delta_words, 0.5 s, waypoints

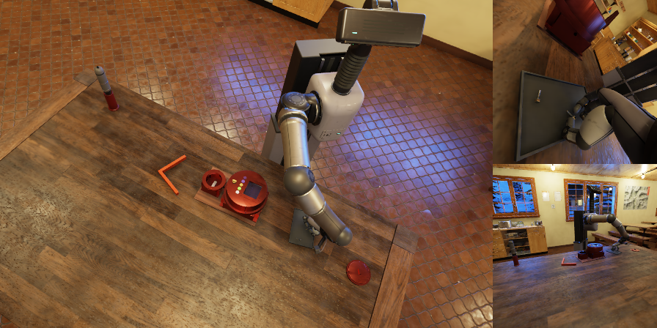R 365 1168 426, -1 100 3, -47 -4 88, 5, tips 15 27 90, 15 52 91, 5 37 62, -9 34 56. Base. Camera 1168, 9 85 52, 100 -10 0

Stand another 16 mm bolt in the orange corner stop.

R left 1 away 1 tipaway 0 close 5t500505499i501496498m500500497r500500497 B500500500
